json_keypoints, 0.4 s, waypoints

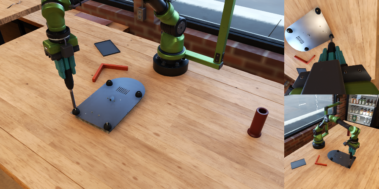R 514 -108 214, 0 0 -100, 98 -22 0, 28. Camera 968 527 720, -63 -45 -63, -58 81 0
{"arm": {"points": [513.7, -108.3, 334.3, 490.3, -103.0, 214.3, 536.7, -113.5, 214.2]}}

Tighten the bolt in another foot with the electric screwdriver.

{"arm": {"points": [513.2, -107.3, 333.0, 503.0, -105.1, 213.0, 522.9, -109.6, 213.0]}}
